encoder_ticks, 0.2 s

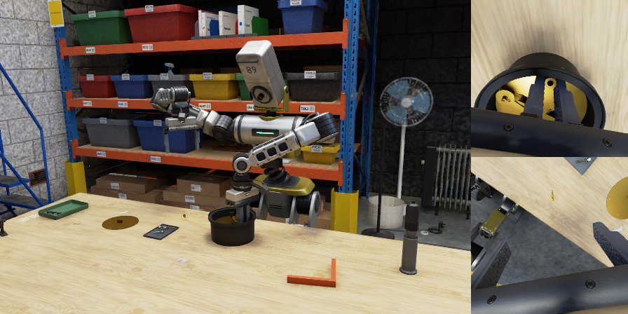R joints 148 62 -121 119 -58 97 3, 329 -260 282, -1 0 -100, 76 -65 -1, 110. L joints 105 16 -119 89 -73 67 133, 460 53 71, -1 -1 -100, 93 -38 0, 14. Torso joints 326. Base. Camera 1634 596 602, -88 -42 -23, -43 90 -3
3731,2748,670,3408,1388,3149,2078,110,3248,2233,696,3059,1220,2806,3562,14,326,0,0,2048

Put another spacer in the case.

3731,2749,670,3408,1388,3149,2078,110,3247,2233,695,3060,1218,2805,3563,29,326,0,0,2048
